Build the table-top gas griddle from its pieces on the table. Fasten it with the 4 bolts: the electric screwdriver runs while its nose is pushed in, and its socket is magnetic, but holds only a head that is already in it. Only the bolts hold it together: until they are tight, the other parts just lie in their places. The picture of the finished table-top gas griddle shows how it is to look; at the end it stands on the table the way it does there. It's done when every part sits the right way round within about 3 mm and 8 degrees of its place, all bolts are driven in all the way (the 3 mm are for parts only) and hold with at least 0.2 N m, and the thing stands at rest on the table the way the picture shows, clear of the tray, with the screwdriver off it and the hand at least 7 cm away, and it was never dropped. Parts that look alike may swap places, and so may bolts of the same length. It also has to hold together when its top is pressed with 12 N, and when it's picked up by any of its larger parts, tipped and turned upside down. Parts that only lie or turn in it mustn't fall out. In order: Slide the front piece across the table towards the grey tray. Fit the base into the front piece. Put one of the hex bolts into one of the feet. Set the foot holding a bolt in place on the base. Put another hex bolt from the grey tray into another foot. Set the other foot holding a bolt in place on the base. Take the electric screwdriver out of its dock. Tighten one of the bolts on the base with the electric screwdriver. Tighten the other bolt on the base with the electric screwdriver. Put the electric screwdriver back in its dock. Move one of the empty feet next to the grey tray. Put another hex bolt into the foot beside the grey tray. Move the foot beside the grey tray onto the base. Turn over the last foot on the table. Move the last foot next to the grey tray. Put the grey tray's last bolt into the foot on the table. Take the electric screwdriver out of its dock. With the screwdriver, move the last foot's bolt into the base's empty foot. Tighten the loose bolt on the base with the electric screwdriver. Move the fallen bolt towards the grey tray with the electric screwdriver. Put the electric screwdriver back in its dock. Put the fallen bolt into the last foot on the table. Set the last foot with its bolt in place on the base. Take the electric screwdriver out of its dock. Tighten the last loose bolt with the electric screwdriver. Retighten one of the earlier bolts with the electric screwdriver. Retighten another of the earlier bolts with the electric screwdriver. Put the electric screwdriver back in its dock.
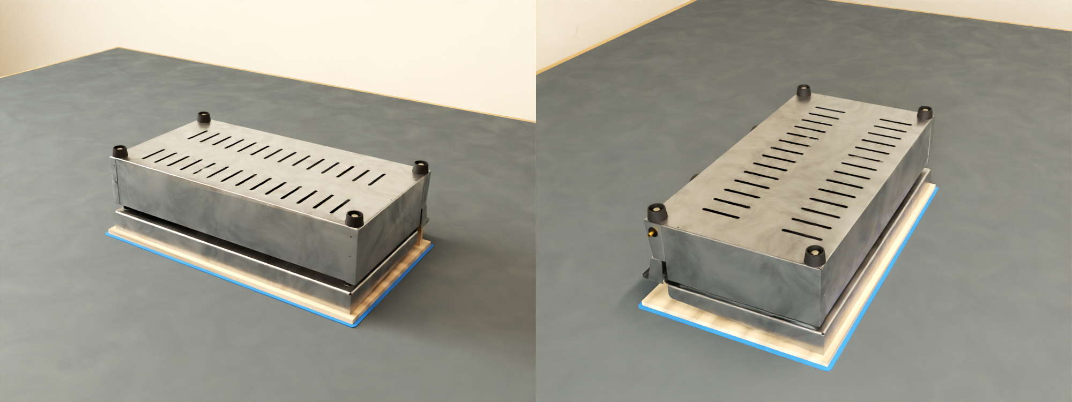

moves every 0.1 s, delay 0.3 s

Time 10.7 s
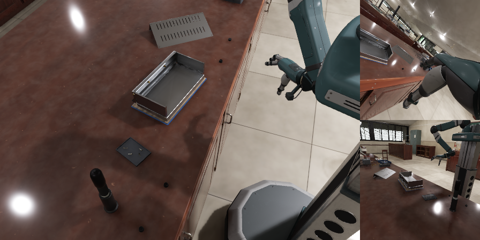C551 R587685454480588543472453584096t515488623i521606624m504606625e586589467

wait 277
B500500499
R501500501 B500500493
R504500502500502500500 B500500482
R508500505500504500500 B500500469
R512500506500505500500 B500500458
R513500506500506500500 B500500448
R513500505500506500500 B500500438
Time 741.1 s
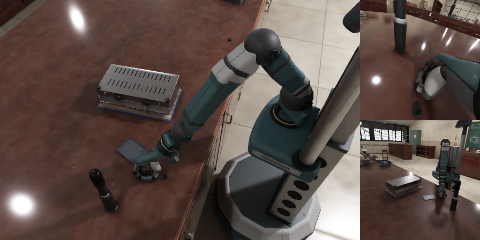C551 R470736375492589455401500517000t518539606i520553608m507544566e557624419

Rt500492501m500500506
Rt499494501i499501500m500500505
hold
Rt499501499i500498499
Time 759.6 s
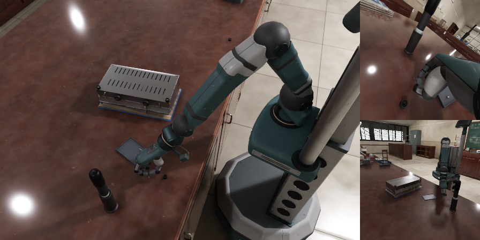C551 R473728377489598482404485478000t517536606i519553608m507544570e564620420

R507497498510487509500t501501500
R507498499511487508500
R506498499511487508500
R507498499511487509500i500498499
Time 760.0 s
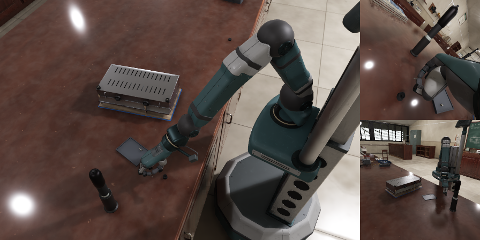C551 R475727377478597494413478457000t518536606i519553608m507544570e566619420

R507498499511487509500
R507498500511487509500t500502499
R507499500511488510500
R507499500511488510500
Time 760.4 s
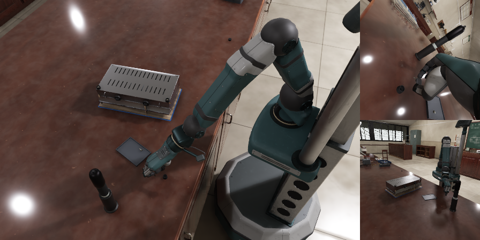C551 R477726377467594504424476440000t518536607i519553608m507544570e568618420

R507499500512488510500
R507499500512488510500
R507500500512488510500
R506500499512489510500
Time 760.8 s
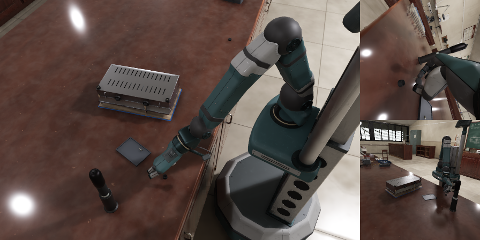C551 R480725378451586513441478422000t518536607i519553608m507544570e570617420

R506499499512489510500
R507498499512489510500
R507499500512489510500
R507499500512490511500
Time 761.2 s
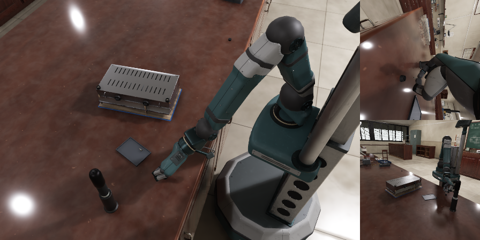C551 R482725378437575518458485411000t518536606i519553608m507544570e571616420

R507499501512490511500
R506500501512490511500
R505504501510492509500
R504508500508494507500
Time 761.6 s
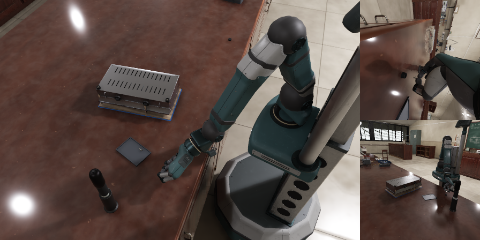C551 R484724378423561519473496404000t518536606i519553608m507544570e572616420

R502512500
R501512500
R500508500500500500500
hold
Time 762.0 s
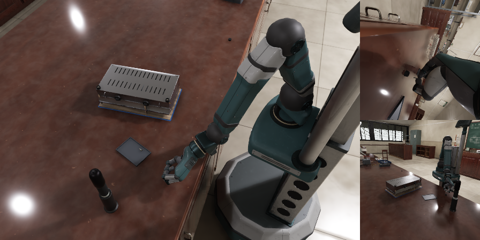C551 R485726378417553519480503402000t518536606i519553608m507544570e570617418

hold
hold
hold
hold
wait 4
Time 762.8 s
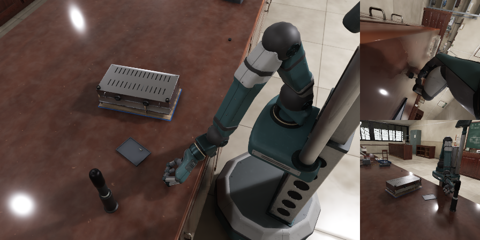C551 R485728378417553519480503402000t518536606i519553608m507544570e568618417

hold
hold
hold
hold
hold
hold
hold
hold
hold
hold
hold
hold
hold
hold
hold
R501500500
R501500499
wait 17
R501500499
hold
hold
hold
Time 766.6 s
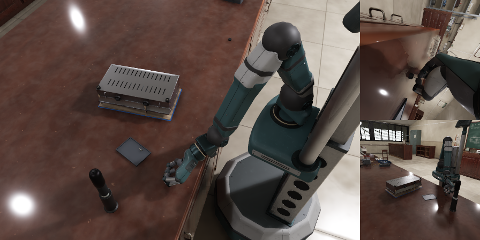C551 R486728377417553518481503402000t518536606i519553608m507544570e568618417

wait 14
R500500500500500501500
R500500500499499504500
R501501500498499507500
hold
hold
R500500500500500501500
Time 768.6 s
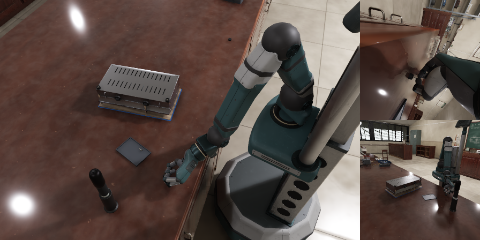C551 R486728377414549517481501402000t518536606i519553608m507544570e567619416

R500500500
hold
hold
hold
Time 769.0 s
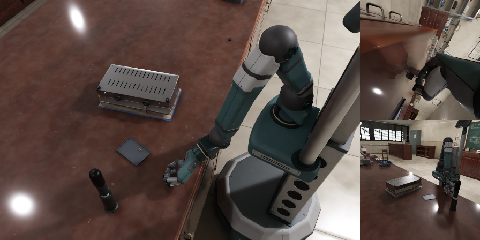C551 R486728377413547516481500402000t518536606i519553608m507544570e566620415

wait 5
Rt499502499
hold
Rt500502499
hold
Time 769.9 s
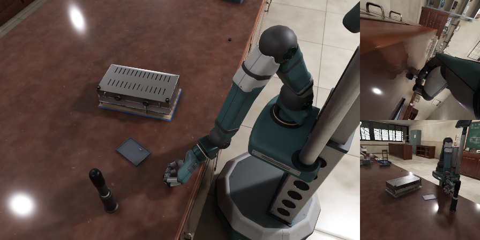C551 R486728377413547516481500402000t518536606i519553608m507544570e566620415

hold
hold
R500499501
R499498501
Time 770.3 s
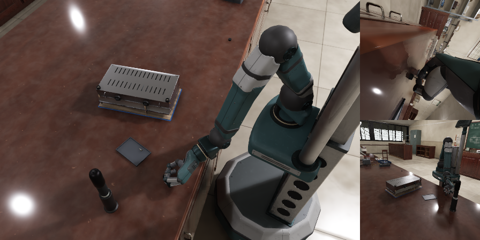C551 R486728377413547516481500402000t517536606i519553608m507544570e566620415

hold
hold
hold
hold
